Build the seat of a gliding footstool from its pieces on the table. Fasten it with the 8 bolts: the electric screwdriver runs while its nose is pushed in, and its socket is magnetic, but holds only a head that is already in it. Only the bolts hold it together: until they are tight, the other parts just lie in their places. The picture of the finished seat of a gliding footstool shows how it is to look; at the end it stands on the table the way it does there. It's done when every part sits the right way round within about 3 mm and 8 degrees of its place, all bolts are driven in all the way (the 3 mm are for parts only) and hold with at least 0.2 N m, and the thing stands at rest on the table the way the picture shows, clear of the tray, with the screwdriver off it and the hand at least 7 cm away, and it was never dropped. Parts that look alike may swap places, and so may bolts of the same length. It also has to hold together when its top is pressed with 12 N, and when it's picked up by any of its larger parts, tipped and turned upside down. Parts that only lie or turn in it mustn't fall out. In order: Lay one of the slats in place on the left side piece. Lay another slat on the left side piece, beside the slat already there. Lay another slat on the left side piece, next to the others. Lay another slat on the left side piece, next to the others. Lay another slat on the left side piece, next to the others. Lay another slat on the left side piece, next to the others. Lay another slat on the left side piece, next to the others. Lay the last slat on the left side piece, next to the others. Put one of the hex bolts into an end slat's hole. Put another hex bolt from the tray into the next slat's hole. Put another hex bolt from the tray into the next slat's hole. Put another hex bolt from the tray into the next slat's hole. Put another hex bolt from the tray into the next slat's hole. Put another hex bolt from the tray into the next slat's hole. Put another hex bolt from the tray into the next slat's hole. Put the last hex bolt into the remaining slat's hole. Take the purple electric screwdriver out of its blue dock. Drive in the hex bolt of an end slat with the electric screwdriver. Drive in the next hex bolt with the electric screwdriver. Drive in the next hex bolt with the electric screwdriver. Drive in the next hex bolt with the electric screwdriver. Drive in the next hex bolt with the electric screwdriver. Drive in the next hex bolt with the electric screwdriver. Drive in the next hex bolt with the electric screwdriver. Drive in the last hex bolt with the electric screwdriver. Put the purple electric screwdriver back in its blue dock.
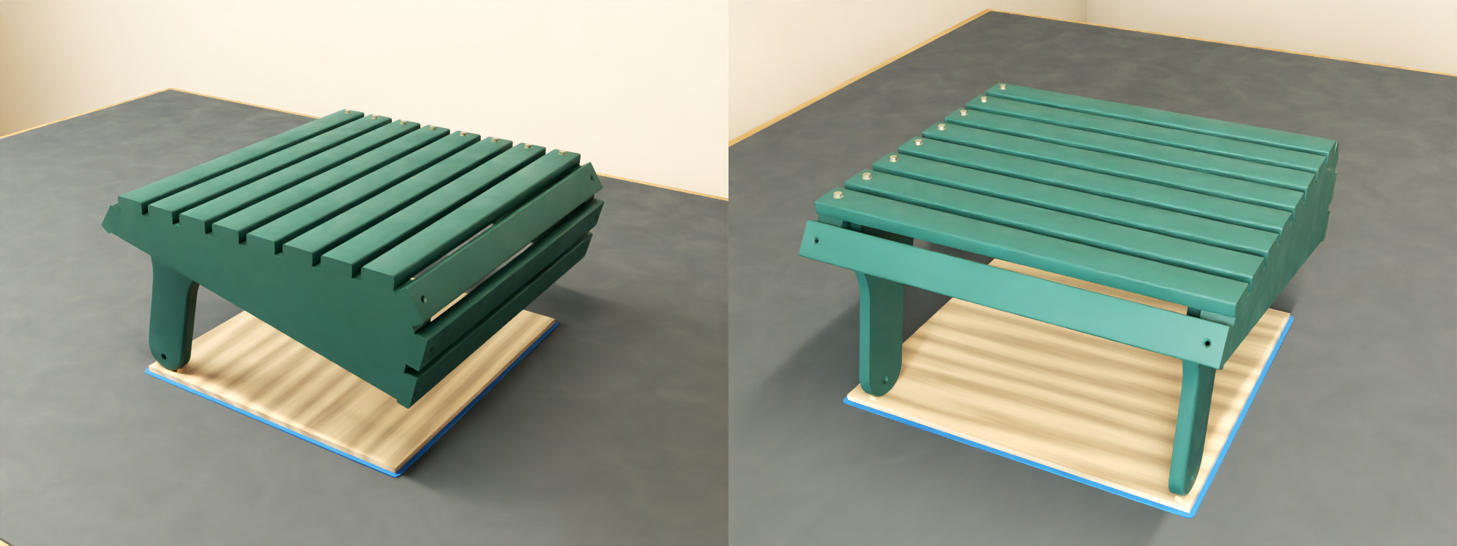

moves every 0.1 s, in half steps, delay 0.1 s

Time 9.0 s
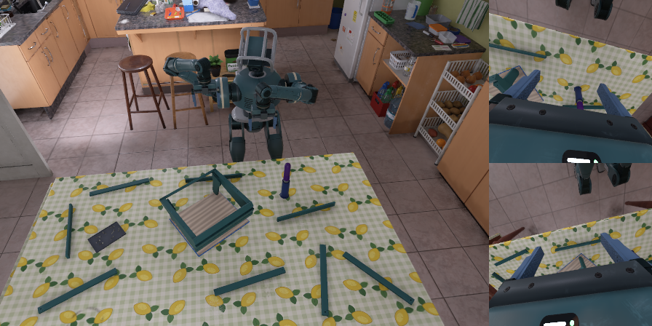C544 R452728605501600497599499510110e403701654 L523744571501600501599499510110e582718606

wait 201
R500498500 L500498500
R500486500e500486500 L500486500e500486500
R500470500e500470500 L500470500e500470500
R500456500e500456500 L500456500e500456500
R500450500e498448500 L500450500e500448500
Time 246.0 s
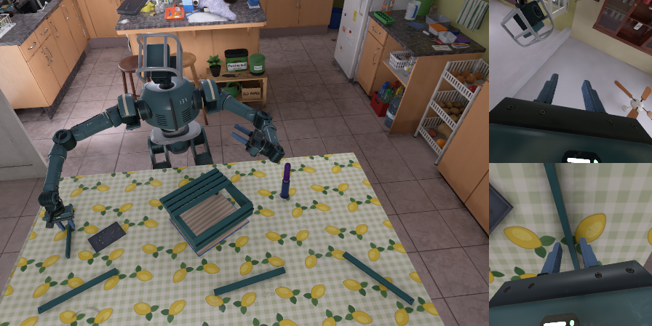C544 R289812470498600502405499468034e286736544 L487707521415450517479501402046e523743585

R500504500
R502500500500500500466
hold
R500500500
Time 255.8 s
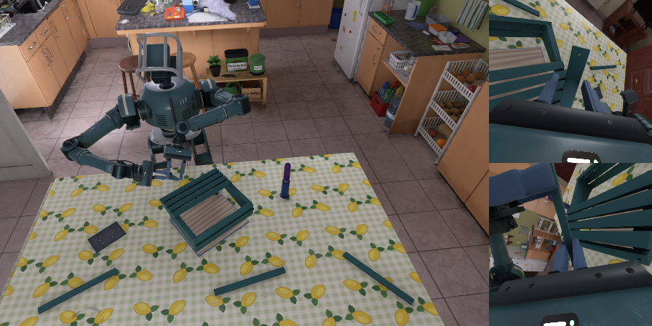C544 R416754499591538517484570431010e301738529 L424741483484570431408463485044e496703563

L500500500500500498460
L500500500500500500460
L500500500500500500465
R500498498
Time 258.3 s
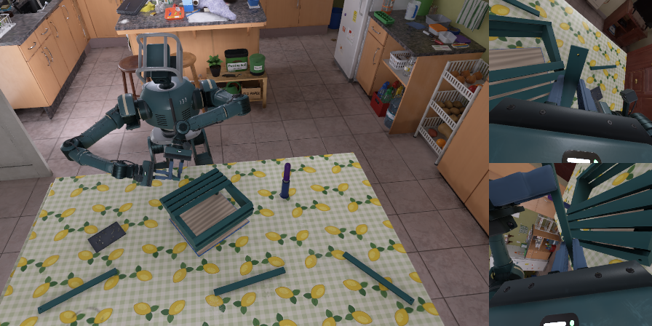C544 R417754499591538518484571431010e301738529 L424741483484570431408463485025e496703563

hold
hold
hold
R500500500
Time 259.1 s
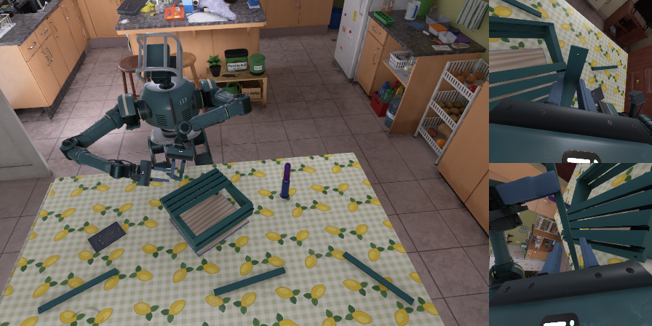C544 R413753499591538518484570430034e300738530 L427741483484570431408464484025e497703563

R453484491 L540518505517466516500
R463484491 L550522507522454521500e507500506
R479488495 L554526508523446524500
L556528507525442524500
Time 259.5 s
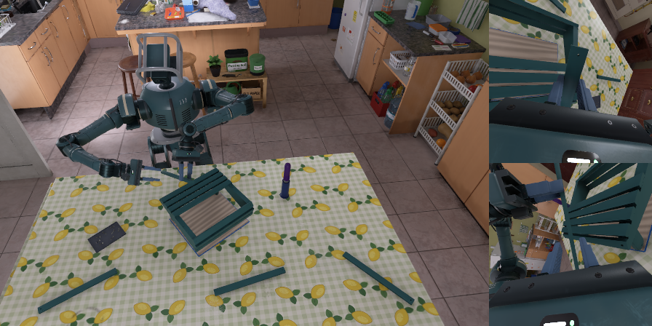C544 R404750497591538517484570430034e294737534 L436746484493578437422456455025e500705565

L556528507525442524500
L554526508523442524500
L554526508524442522500
L555526509524442520500
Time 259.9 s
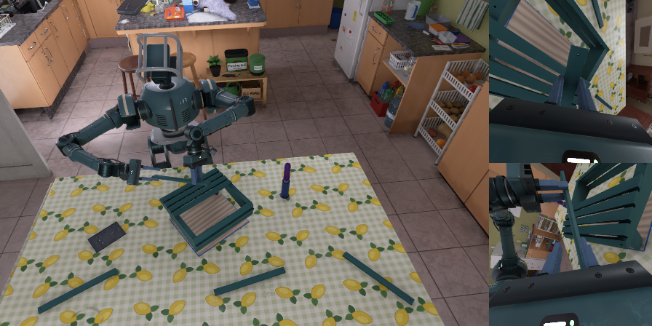C544 R404749497591538518484570430034e294736535 L449752486503587452459457420025e501707565

L554526508524440520500
L551524512524440520500
L550524514525440518500
L552522514525440516500
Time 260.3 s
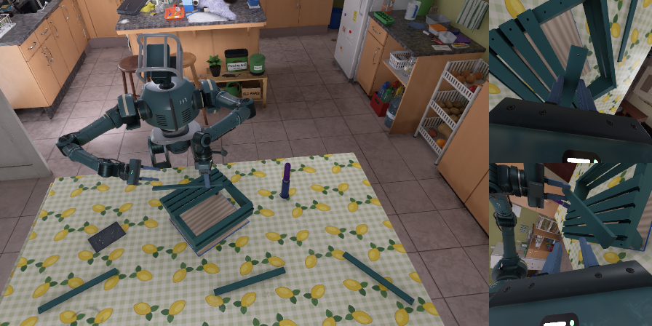C544 R404749497591538518484570430034e294736535 L461758488506596471506471405025e502710565

L550524514525440516500
L549526511525442514500
L543528510522450511500
L533530508517462508500
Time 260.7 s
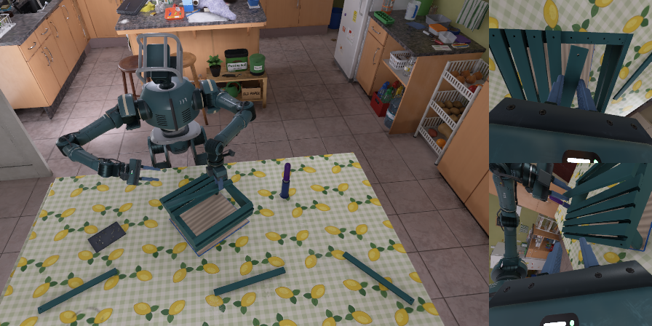C544 R404749497591538518484570430034e294736535 L473764491504600493550492414025e502713563

L523532505509476504500
L512534503503490503500
L504528501
hold
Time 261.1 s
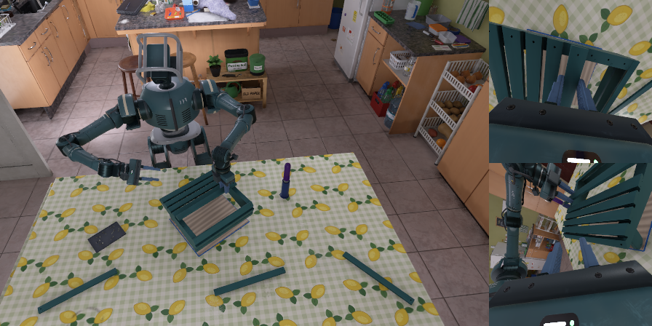C544 R404749497591538518484570430034e294736535 L477771492501600500563499422025e502717563

L498502500
hold
L500500500
hold
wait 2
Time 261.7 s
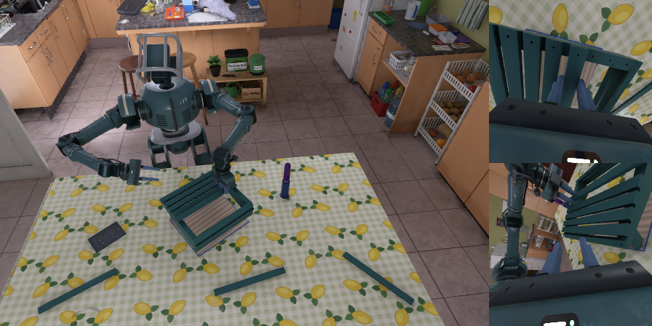C544 R404749497591538518484570430034e294736535 L477772492501600499563499422025e502718563

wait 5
L500500500
L500504500e500494500
L502508500
L502510499498500500500
L502512499
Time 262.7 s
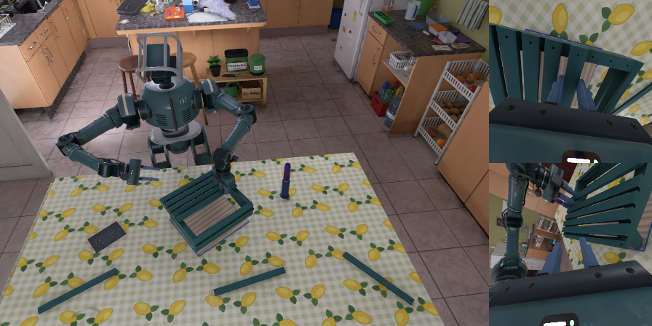C544 R404749497591538518484570430034e294736535 L477773492501600499563499422025e502718563

L500510498
L499510498
L498510500
L500500500
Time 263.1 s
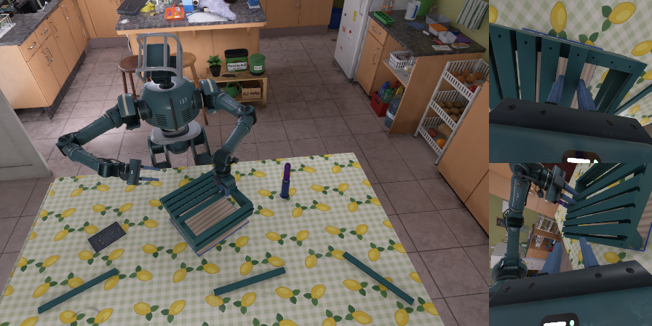C544 R404749497591538518484570430034e294736535 L477775492501600499563498422025e503719563

hold
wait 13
L500500500500500500514
L500500500500500500505
hold
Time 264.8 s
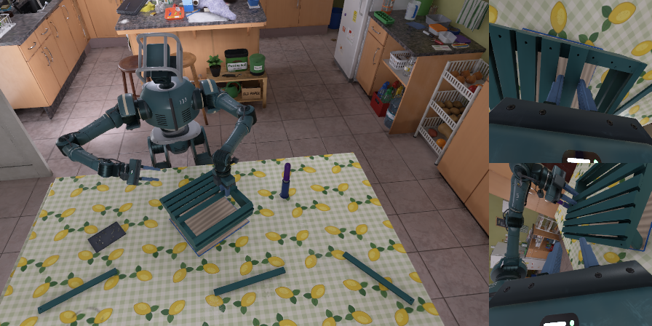C544 R404749497591538518484570430034e294736535 L477775492501600499563498422032e503719563

hold
L500494500
L500482502
L500476502
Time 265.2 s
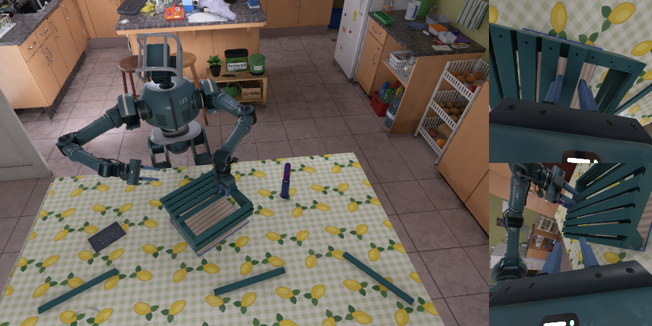C544 R404749497591538518484570430034e294736535 L477774492501600499563498422030e503718563

L500484500
L500496498500500500477
L500502498
hold
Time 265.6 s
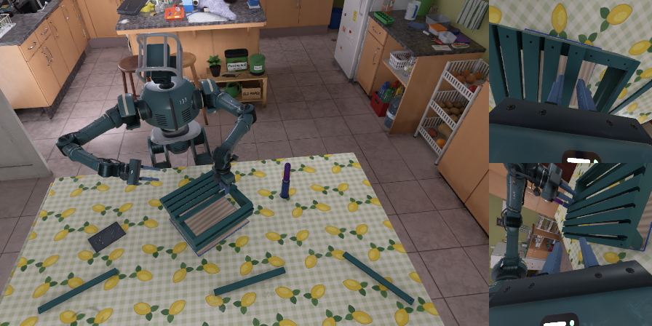C544 R404749497591538518484570430034e294736535 L477772492501600499563498422021e502717563

L500502500
hold
hold
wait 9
L500504500
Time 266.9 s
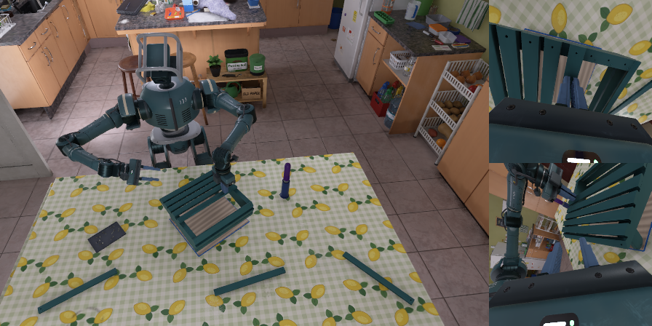C544 R404749497591538518484570430034e294736535 L477772492501600499563498422005e502717563

L500506500
L500508500
L500508500
L500508500
